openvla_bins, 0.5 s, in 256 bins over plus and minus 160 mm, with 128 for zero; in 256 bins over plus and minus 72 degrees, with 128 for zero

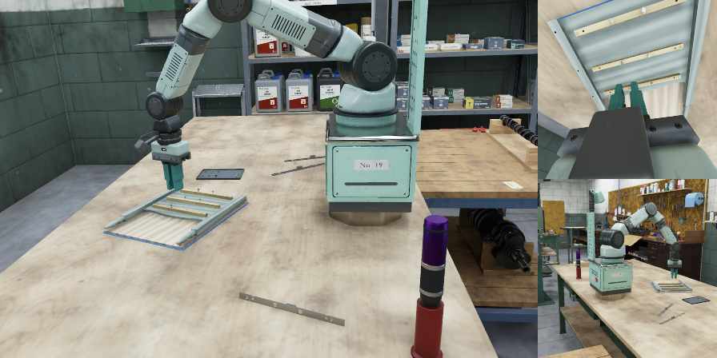R -255 16 1324, 5 94 34, 85 13 -50, 14. Camera 1284, -5 -94 -33

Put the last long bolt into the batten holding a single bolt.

137 117 141 127 71 107 33
